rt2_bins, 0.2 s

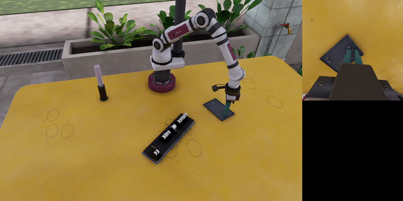R 332 270 33, 0 1 -100, 91 -40 -1, 11. Camera 1053 -237 860, -73 11 -68, 18 98 -2

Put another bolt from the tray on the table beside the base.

0 126 127 129 128 130 123 219
